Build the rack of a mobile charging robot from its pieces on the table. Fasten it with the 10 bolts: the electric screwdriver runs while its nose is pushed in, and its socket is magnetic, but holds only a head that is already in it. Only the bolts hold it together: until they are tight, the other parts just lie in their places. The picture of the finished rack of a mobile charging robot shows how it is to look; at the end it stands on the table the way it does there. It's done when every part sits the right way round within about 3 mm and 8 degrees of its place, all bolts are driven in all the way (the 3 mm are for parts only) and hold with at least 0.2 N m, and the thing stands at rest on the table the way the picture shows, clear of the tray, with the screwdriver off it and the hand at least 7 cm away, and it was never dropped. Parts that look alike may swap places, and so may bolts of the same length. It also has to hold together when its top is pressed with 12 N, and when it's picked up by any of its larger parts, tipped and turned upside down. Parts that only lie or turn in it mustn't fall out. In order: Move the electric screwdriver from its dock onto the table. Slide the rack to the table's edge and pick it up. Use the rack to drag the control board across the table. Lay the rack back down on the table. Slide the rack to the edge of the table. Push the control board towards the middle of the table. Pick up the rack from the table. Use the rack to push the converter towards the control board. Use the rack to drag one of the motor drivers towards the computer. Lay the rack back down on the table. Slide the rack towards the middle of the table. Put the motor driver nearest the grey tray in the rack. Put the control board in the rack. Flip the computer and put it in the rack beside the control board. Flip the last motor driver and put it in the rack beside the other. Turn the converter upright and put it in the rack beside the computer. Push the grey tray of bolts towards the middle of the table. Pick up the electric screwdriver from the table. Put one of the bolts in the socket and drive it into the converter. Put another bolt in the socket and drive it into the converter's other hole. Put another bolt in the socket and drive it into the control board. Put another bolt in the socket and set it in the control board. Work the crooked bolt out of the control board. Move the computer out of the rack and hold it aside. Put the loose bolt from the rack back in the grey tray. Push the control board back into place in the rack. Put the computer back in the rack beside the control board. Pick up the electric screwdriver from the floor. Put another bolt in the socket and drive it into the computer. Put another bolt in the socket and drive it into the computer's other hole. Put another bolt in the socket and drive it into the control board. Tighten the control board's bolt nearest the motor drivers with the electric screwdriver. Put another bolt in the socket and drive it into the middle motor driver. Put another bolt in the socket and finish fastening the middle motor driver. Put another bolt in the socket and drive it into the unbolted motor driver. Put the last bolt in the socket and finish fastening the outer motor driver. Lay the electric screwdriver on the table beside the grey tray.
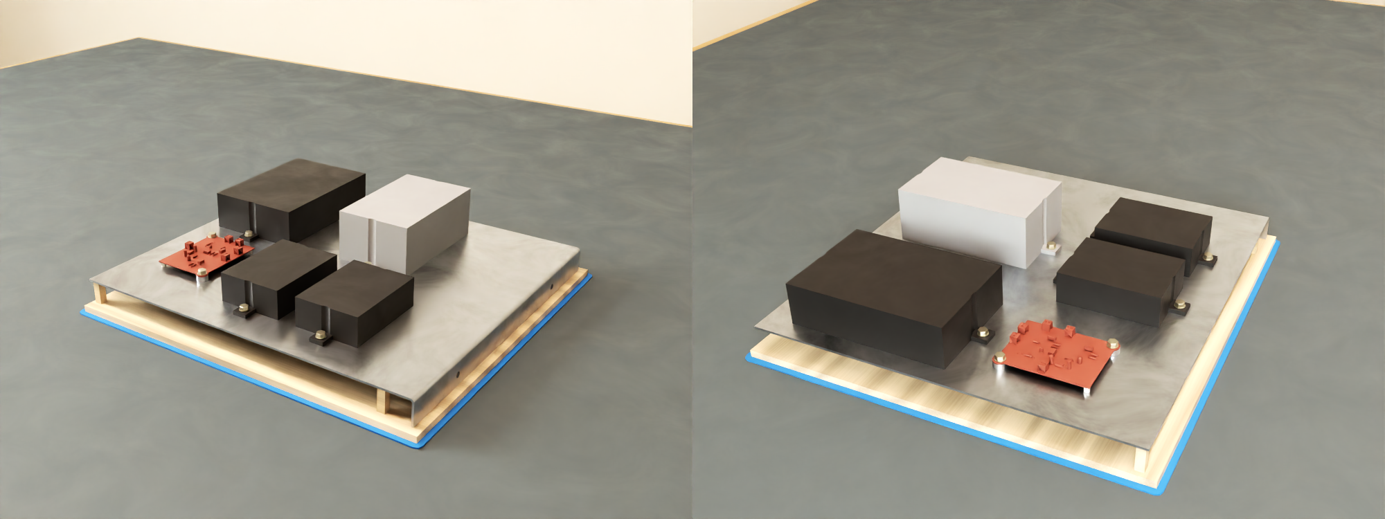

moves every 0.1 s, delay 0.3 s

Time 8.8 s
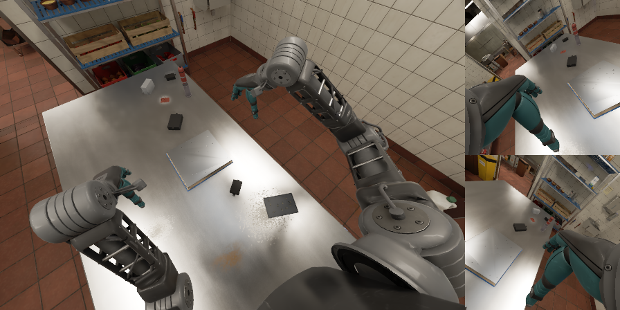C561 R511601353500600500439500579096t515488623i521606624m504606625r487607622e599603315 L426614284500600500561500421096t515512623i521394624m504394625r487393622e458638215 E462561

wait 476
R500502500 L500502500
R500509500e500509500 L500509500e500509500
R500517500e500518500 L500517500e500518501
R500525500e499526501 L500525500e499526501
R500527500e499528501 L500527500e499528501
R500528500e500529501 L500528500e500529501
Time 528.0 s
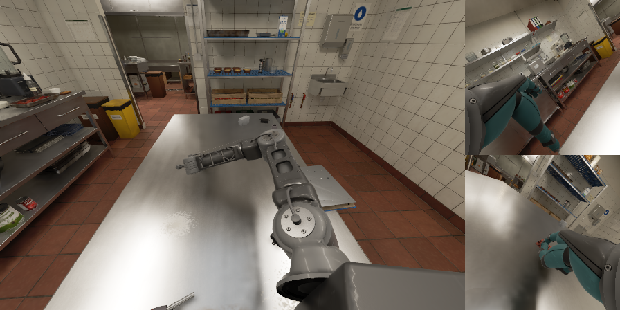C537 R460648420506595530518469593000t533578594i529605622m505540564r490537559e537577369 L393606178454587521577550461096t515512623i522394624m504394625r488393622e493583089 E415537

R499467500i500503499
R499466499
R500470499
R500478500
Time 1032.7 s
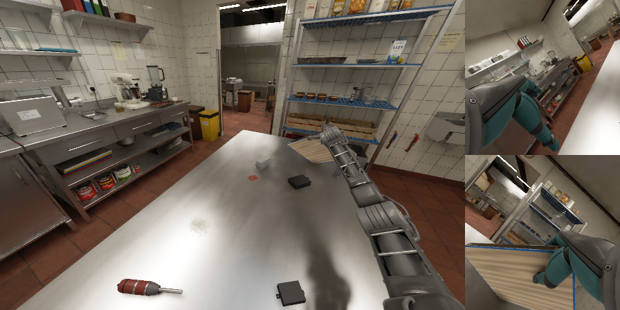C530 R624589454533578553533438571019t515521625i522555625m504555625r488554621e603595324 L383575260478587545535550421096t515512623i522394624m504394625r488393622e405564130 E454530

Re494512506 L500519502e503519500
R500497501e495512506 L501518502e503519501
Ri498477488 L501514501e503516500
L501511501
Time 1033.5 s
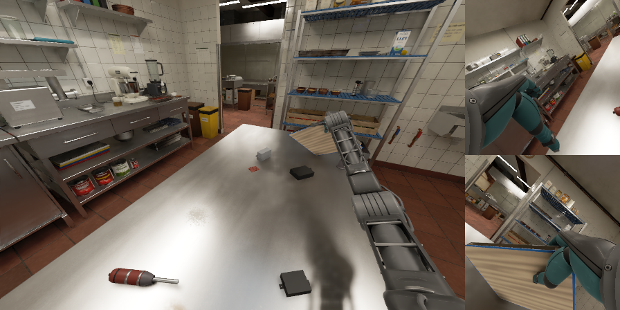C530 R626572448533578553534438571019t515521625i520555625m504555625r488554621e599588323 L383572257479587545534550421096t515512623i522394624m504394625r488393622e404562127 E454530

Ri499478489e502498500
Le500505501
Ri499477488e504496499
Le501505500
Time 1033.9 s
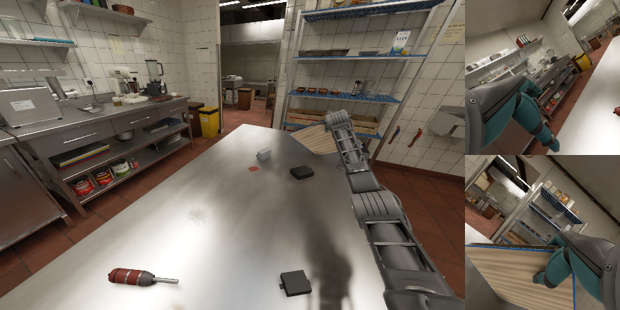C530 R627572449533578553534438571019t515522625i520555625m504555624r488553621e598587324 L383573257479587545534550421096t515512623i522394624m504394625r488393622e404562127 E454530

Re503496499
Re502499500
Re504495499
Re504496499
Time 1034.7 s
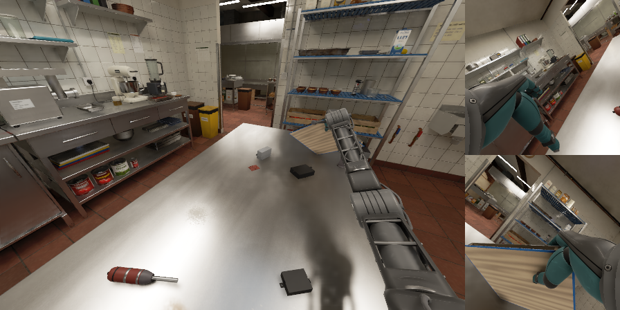C530 R628569451533578553533438571019t515521625i520555625m504555624r488553621e601585327 L386570258478587545535550421096t515512623i522394624m504394625r488393622e408560129 E454530

hold
hold
hold
hold
hold
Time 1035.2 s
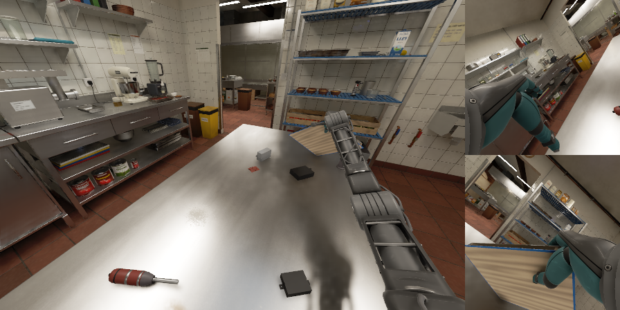C530 R626572449533578552534438571019t515521625i520555625m504555624r488553621e598588324 L383573257479587545534550421096t515512623i522394624m504394625r488393622e404562127 E454530

hold
hold
Rt502549478
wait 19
Rr501493497
hold
hold
hold
hold
hold
R500494501503500498500
R500487500505500497500
R501480499507501495500i499478489 L501500501
R503477499509502495500r501494497
R504482500509502494500
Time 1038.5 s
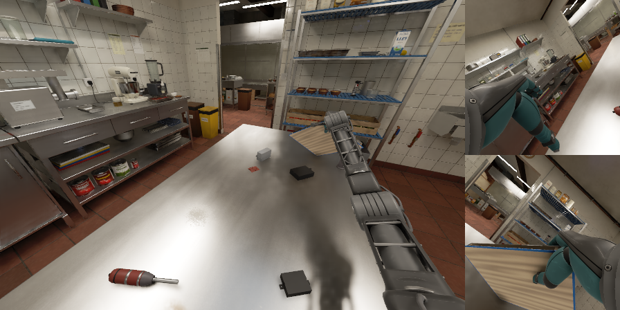C530 R626572448534578553533437571019t515521625i520555625m504555624r488553621e598588324 L383573257479587545534550421096t515512623i522394624m504394625r488393622e404562127 E454530

R505487499509504495500
R506491499508506496500t502549477
R506493500508506497500
R507495501508506497500
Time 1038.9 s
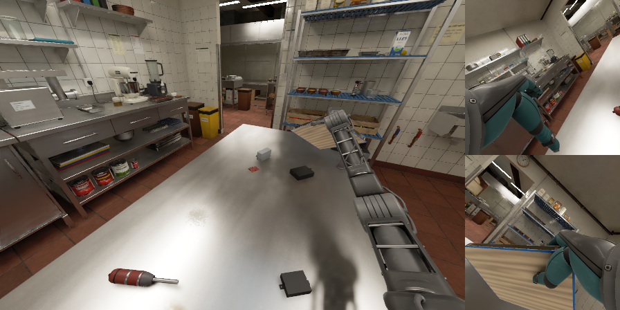C530 R627565448540570559531429564019t515521625i521555625m504555624r488554621e600589322 L383573257479587545534550421096t515512623i522394624m504394625r488393622e404562127 E454530

R508496501508506497500
R510498500508506497500
R510499500508507497500
R510500500508507496500i498479489
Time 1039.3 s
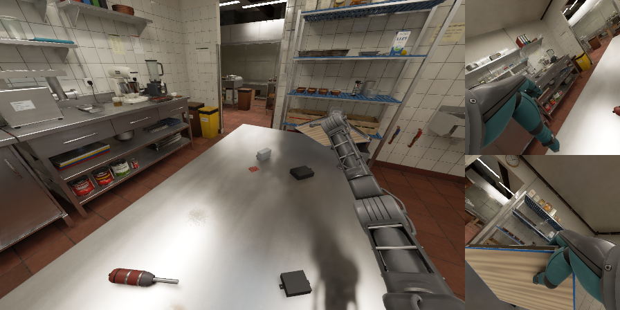C530 R630564447547564561534423554019t515521625i521555625m504555624r488554621e601591322 L383573257479587545534550421096t515512623i522394624m504394625r488393622e404562127 E454530

R511501500508506496500
R513504500508504495500m500492496
R516506499508503494500t504550478
R518509499509501493500
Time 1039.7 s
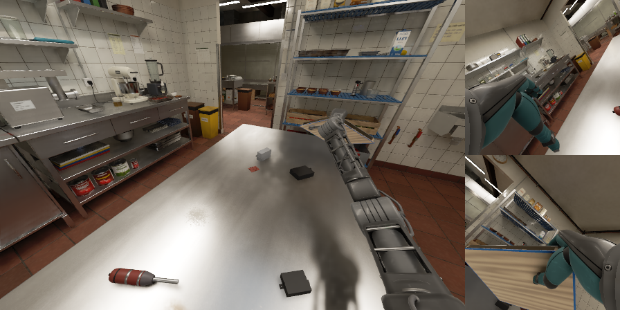C530 R635565447554557561536418545019t514520625i521554625m504554624r488554621e600592322 L383573257479587545534550421096t515512623i522394624m504394625r488393622e404562127 E454530

R519511499509500492500t504550477
R520513499509500492500r501494498
R521513499509500492500
R521515499509500492500i498480490
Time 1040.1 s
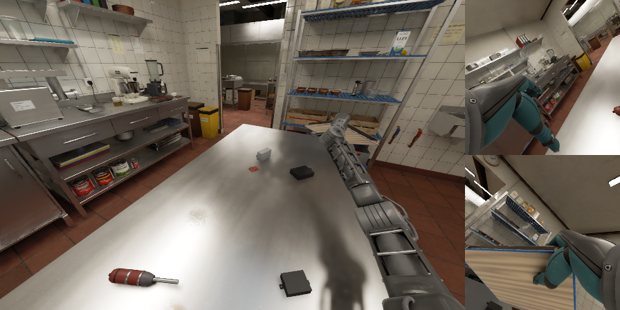C530 R641570446559548565532412536019t514520625i522554625m503554624r488553621e603595320 L383573257479587545534550421096t515512623i522394624m504394625r488393622e404562127 E454530

R521516499509498493500m501493496
R521517499508496493500r500494497
R521518498508495493500t505550477i499481490
R521518497508495493500
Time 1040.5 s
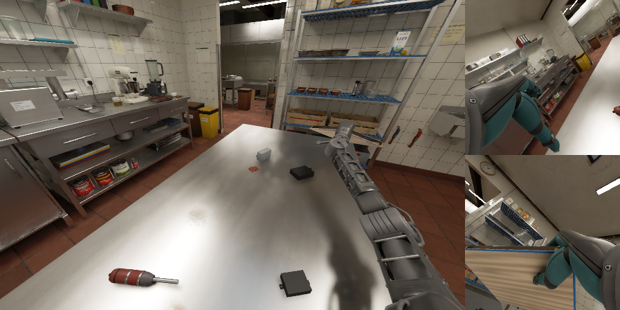C530 R649577446562537569524407528019t514520625i521554624m503554624r489553622e607598317 L383573257479587545534550421096t515512623i522394624m504394625r488393622e404562127 E454530

R521519498508495493500
R520518498508495494500
R518516498507495494500
R513510498507496495500
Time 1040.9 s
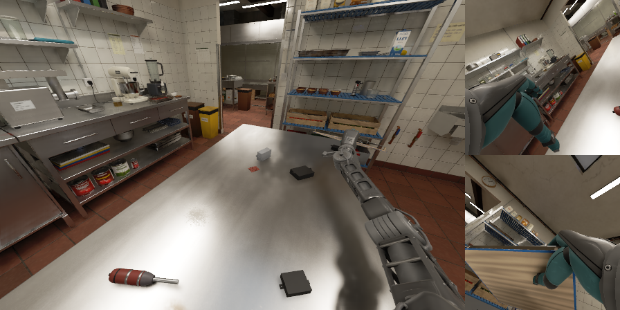C530 R658586445559528576516404522019t514520625i520554624m503554624r488553621e610600314 L383573257479587545534550421096t515512623i522394624m504394625r488393622e404562127 E454530

R507502498m501494497
hold
R500496500
hold
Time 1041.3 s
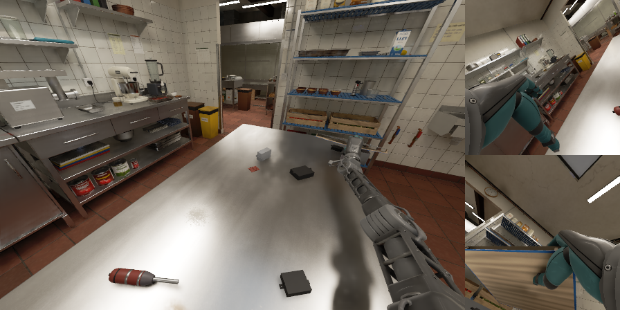C530 R664593445555521581510402518019t514519625i520553624m503553624r488553621e607597317 L383573257479587545534550421096t515512623i522394624m504394625r488393622e404562127 E454530

hold
hold
Rt506551477
Ri500482491
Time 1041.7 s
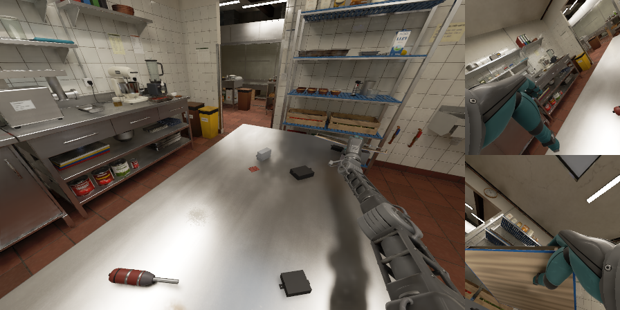C530 R664593445555520581510402518019t514519625i520553624m504553624r488552621e606596318 L383573257479587545534550421096t515512623i522394624m504394625r488393622e404562127 E454530

hold
hold
Rr501496498
hold
hold
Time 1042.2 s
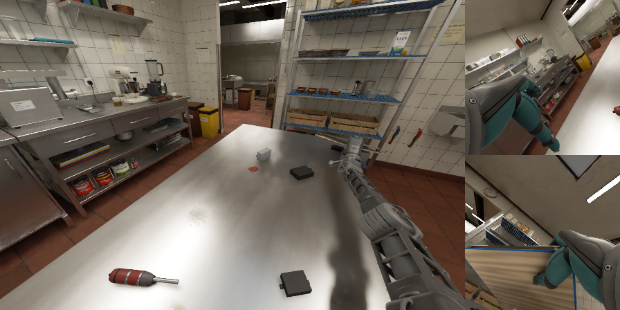C530 R664593445555520581510402518019t514519625i518554624m504553624r488552621e606596318 L383573257479587545534550421096t515512623i522394624m504394625r488393622e404562127 E454530

Rr500498499
hold
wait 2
Rt504551477
hold
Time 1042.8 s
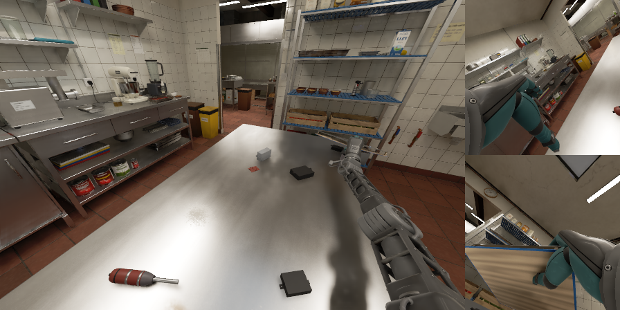C530 R664593445555520581510402518019t515519625i518554624m504553624r488551621e606596318 L383573257479587545534550421096t515512623i522394624m504394625r488393622e404562127 E454530

Rm500495498
hold
hold
Rm501495497
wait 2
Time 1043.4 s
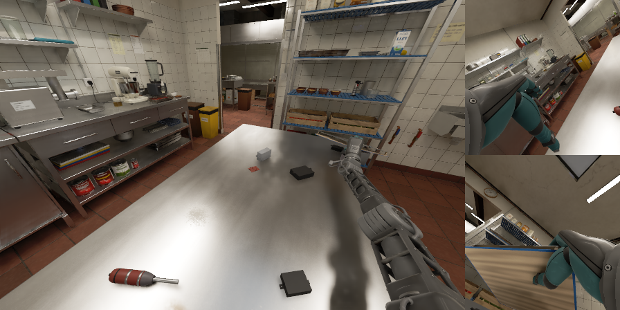C530 R664593445555520581510402518019t515519625i518554624m503553624r488552621e606596318 L383573257479587545534550421096t515512623i522394624m504394625r488393622e404562127 E454530

hold
hold
hold
hold
Rr500498499
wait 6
Ri502481490
Rr500498500
hold
Ri500483492
Rr501496498
Ri500482491
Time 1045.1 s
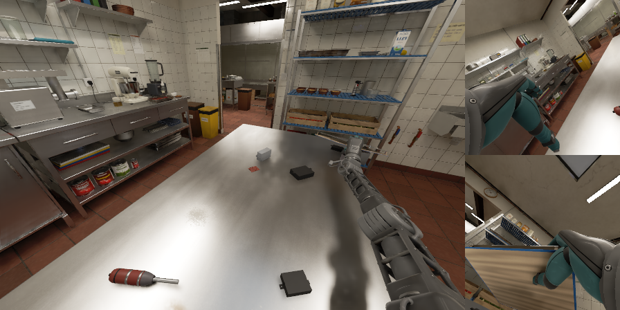C530 R664593445555520581510402518019t515519625i520553624m504553624r488552621e606596318 L383573257479587545534550421096t515512623i522394624m504394625r488393622e404562127 E454530

Ri503480490m500495498
Rr500498499
R499496499i498484492
hold
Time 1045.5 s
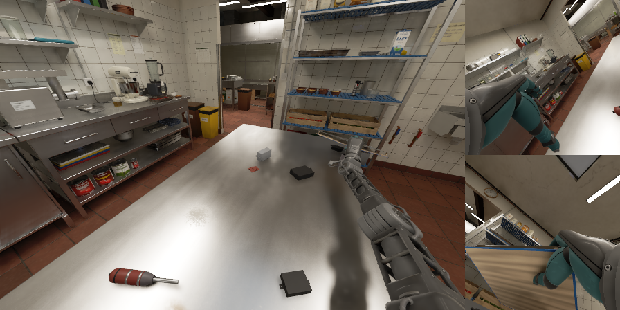C530 R664593445555520581510402518019t514519625i518554624m504553624r488551621e606596318 L383573257479587545534550421096t515512623i522394624m504394625r488393622e404562127 E454530

Ri499484492
Ri500482491
hold
Ri500483491
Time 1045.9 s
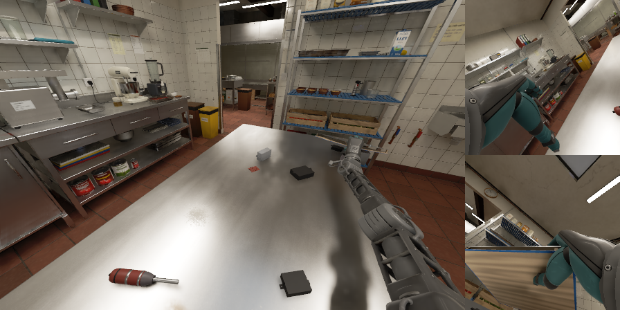C530 R664593445555520581510402518019t513519625i519553624m504553624r488553621e606597317 L383573257479587545534550421096t515512623i522394624m504394625r488393622e404562127 E454530

Ri497485493
Rt506551477r501495498
Ri500483491
Ri503480490
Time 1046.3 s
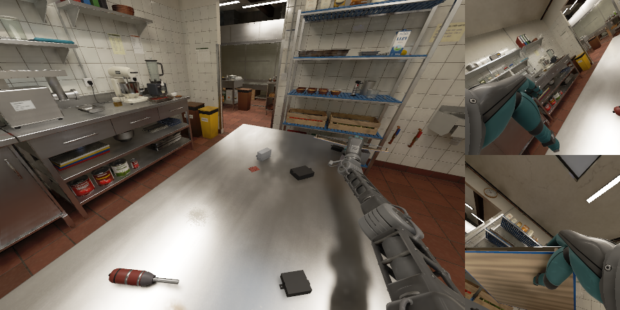C530 R664593445555520581510402518019t513519625i522553624m504553624r487553622e606597317 L383573257479587545534550421096t515512623i522394624m504394625r488393622e404562127 E454530

Ri501481490m501496498r500498499
Ri497485493
Rt506552477i498486493
Ri499485492
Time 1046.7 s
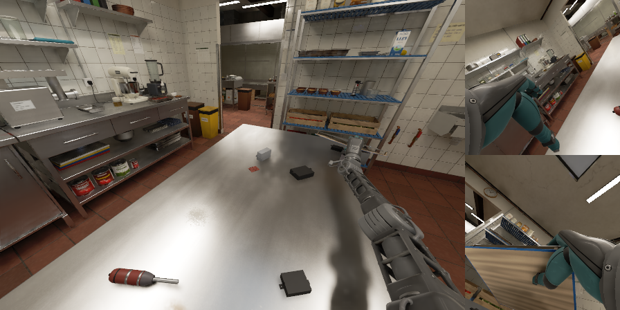C530 R664593445555520581510402518019t515519625i522553624m504553624r488552621e606597318 L383573257479587545534550421096t515512623i522394624m504394625r488393622e404562127 E454530

Ri500483491
Ri496486493
Ri495490495m500495497r501494498
Ri498486493
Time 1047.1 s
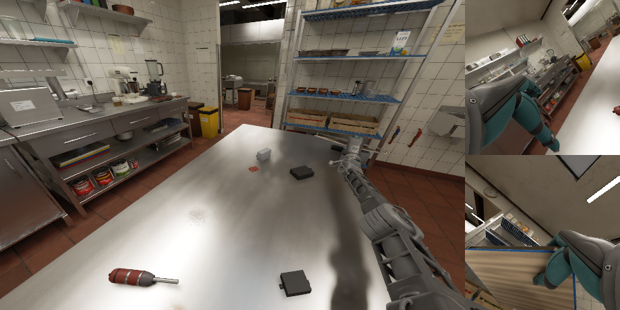C530 R664593445555520581510402518019t515519625i523553624m504553624r487552621e606597318 L383573257479587545534550421096t515512623i522394624m504394625r488393622e404562127 E454530

Rt507551476i500483492
hold
Rm500496498
Ri503481490r500499499
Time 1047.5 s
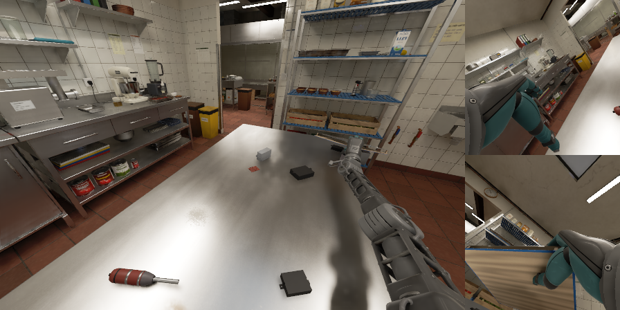C530 R664593445555520581510402518019t515519625i521554624m504553624r488552622e606597318 L383573257479587545534550421096t515512623i522394624m504394625r488393622e404562127 E454530

Ri503480490r500501500
Rt503551477
Rt502551477i500482492m500498499r501496498
Ri499484492
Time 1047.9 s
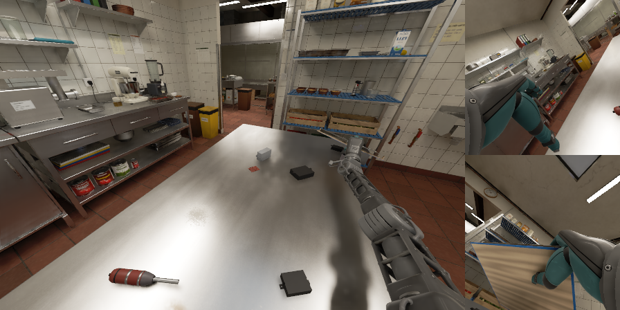C530 R664593445555520581510402518019t517520624i517554624m504552624r488549620e606597318 L383573257479587545534550421096t515512623i522394624m504394625r488393622e404562127 E454530

Ri500483492
Ri501481491
Ri499483492
hold
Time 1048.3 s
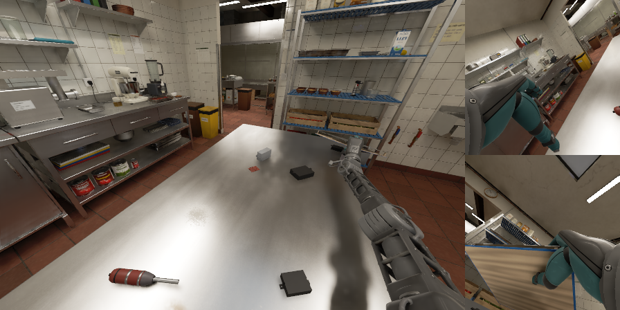C530 R664593445555520581510402518019t516519624i518554624m504553624r488550620e606597317 L383573257479587545534550421096t515512623i522394624m504394625r488393622e404562127 E454530

Rt502551477i499484492
hold
Ri497486493
Ri494491496r500494497
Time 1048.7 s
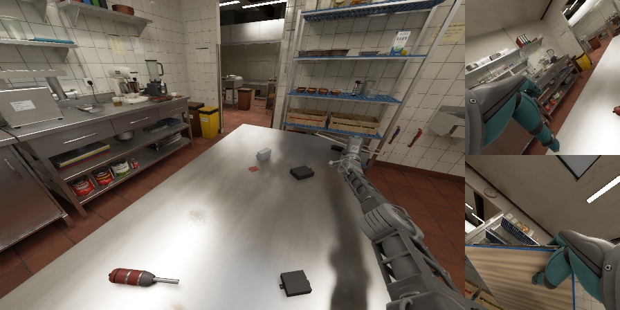C530 R664593445555520581510402518019t516519625i521554625m504553624r488551621e606597317 L383573257479587545534550421096t515512623i522394624m504394625r488393622e404562127 E454530

Rt505552477r501491496
Ri498487494r501492496
Ri499485493
hold
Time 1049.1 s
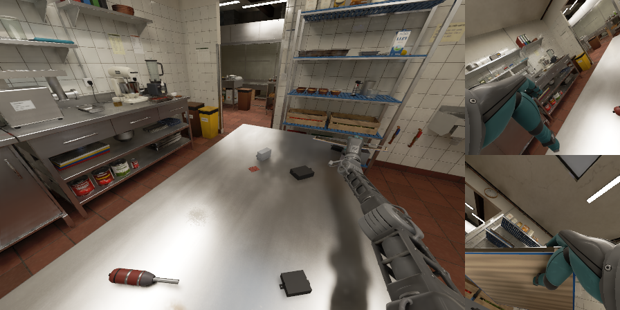C530 R664593445555521581510402518019t514519624i522553624m504554624r488553622e606597317 L383573257479587545534550421096t515512623i522394624m504394625r488393622e404562127 E454530

Ri497487494
Rt505552477
Ri498486493
Ri500485492r501494497
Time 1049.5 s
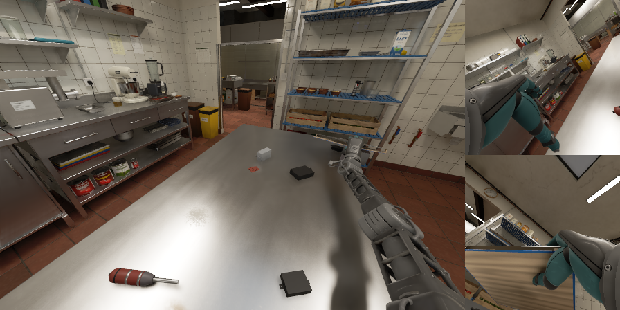C530 R664593445555520581510402518019t515518624i523553624m504553624r488552621e606597318 L383573257479587545534550421096t515512623i522394624m504394625r488393622e404562127 E454530

Ri501484492
Rr500496498
Ri502483492
Ri501484492
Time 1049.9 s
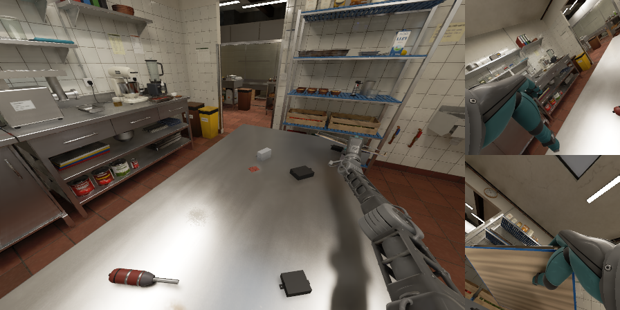C530 R664593445555520581510402518019t515519624i518553624m504553624r488550620e606597318 L383573257479587545534550421096t515512623i522394624m504394625r488393622e404562127 E454530

Ri500485493m501498500
Ri497487494r501495498
Ri496489495m500498499
Ri497488495r502493497
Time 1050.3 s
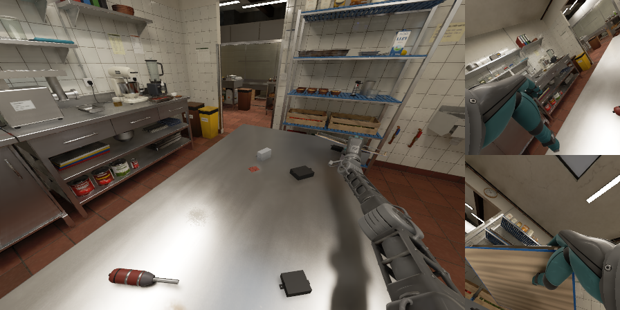C530 R664593445555520581510402518019t516518624i523553624m504553624r487551620e606597318 L383573257479587545534550421096t515512623i522394624m504394625r488393622e404562127 E454530

Ri499485493
hold
Rt503552477r500495497
Ri501484492
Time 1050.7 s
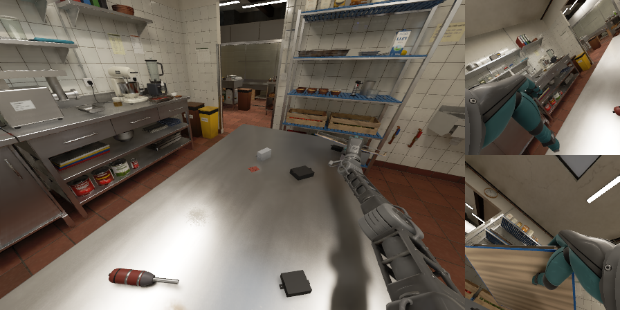C530 R664593445555520581510402518019t516519624i521554625m504553624r488550620e606597317 L383573257479587545534550421096t515512623i522394624m504394625r488393622e404562127 E454530

Ri502483492r500497498
hold
hold
Rt503552477i503482491
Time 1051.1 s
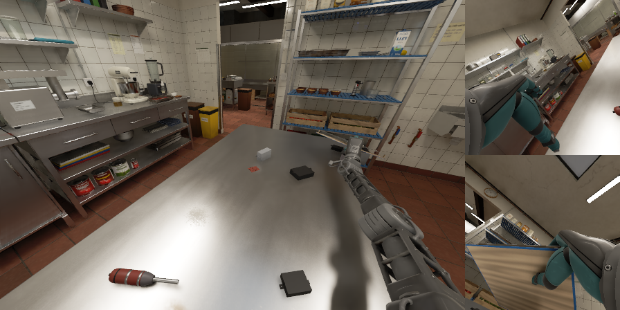C530 R664593445555520581510402518019t516519624i518553624m504553624r488549620e606597318 L383573257479587545534550421096t515512623i522394624m504394625r488393622e404562127 E454530

hold
hold
Ri500485493
Rt503552477i499487494
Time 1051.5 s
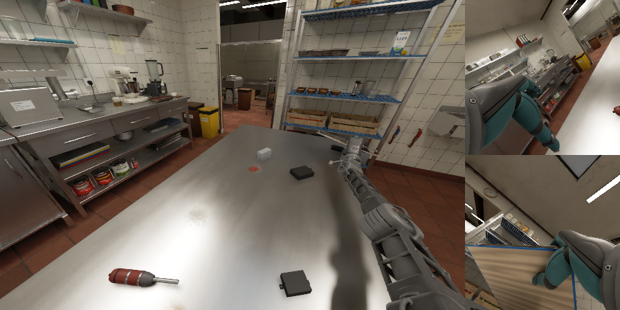C530 R664593445555520581510402518019t515519624i517553624m504553624r488549619e606597318 L383573257479587545534550421096t515512623i522394624m504394625r488393622e404562127 E454530

hold
hold
hold
Ri500485493
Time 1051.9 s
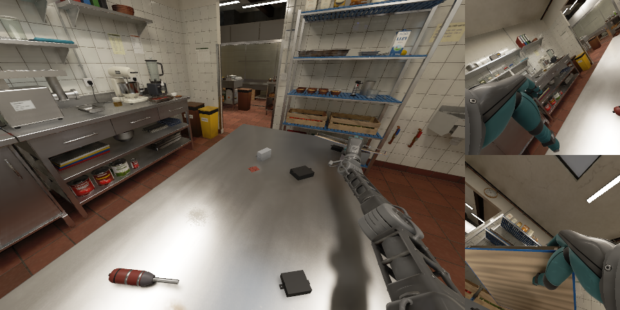C530 R664593445555520581510402518019t515518624i522553624m504553624r488551620e606597317 L383573257479587545534550421096t515512623i522394624m504394625r488393622e404562127 E454530

hold
Ri498487494
Ri495491496r501493497
Rr501492496
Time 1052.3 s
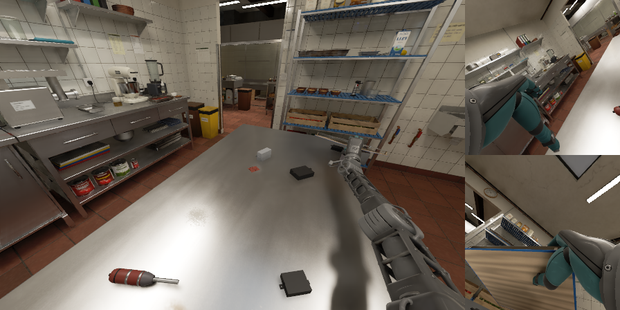C530 R664593445555520581510402518019t514519624i522553624m504553624r488551620e606597317 L383573257479587545534550421096t515512623i522394624m504394625r488393622e404562127 E454530

Rt506552477i499488494
Ri499486493
hold
Ri498488494
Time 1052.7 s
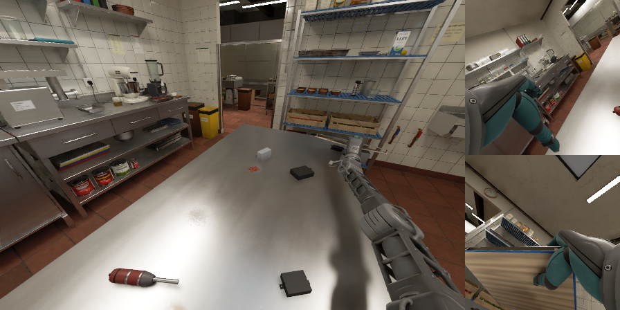C530 R664593445555520581510402518020t513519624i521553624m504553624r487552621e606597317 L383573257479587545534550421096t515512623i522394624m504394625r488393622e404562127 E454530

Ri499487494
Ri500486493
hold
hold
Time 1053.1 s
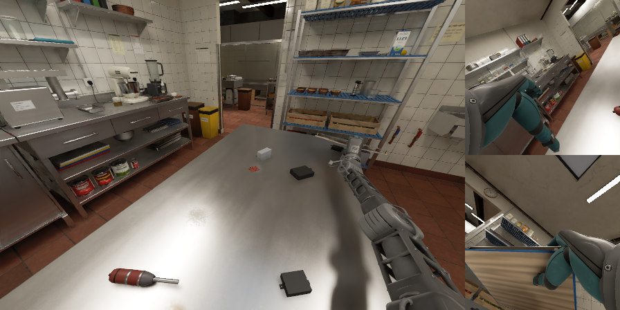C530 R664593445555520581510402518020t514519624i520553624m504553624r487551620e606597318 L383573257479587545534550421096t515512623i522394624m504394625r488393622e404562127 E454530

Ri498488495
hold
Rm501498499
Ri499486493
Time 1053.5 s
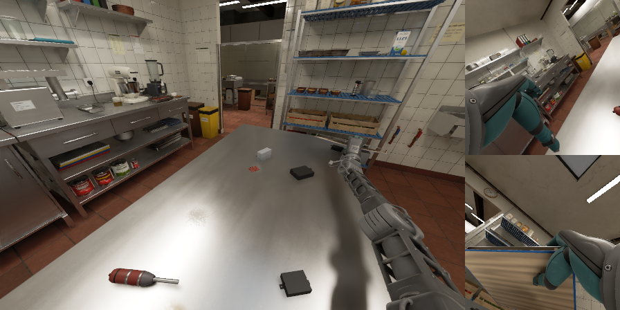C530 R664593445555520581510402518020t514518624i522553624m504553624r487552620e606597318 L383573257479587545534550421096t515512623i522394624m504394625r488393622e404562127 E454530

Rt506552476
hold
hold
hold
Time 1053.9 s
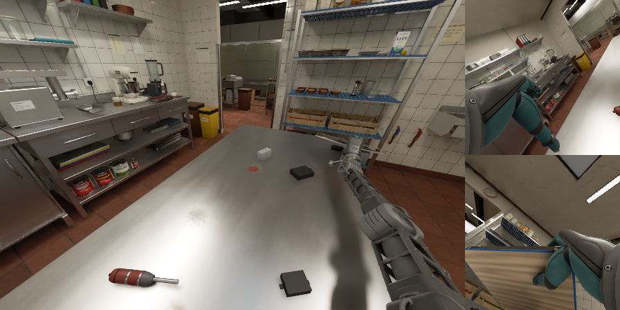C530 R664593445555520581510402518020t514519624i521553624m504553624r487551620e606597318 L383573257479587545534550421096t515512623i522394624m504394625r488393622e404562127 E454530

Ri499486494
hold
hold
hold
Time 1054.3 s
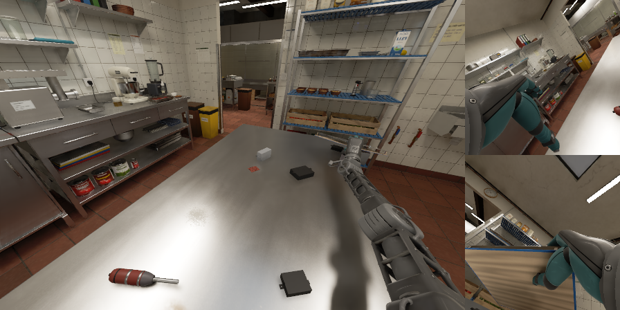C530 R664593445555520581510402518020t515519624i521553624m505553624r487551620e606597317 L383573257479587545534550421096t515512623i522394624m504394625r488393622e404562127 E454530

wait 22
Rr502494497
hold
Rr501494497
Rr500495497
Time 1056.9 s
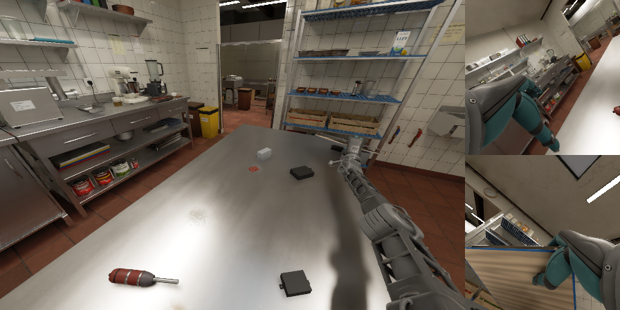C530 R664593445555520581510402518020t515519624i521553624m505553624r487551620e606597318 L383573257479587545534550421096t515512623i522394624m504394625r488393622e404562127 E454530

hold
Rm499499500r501494497
hold
hold
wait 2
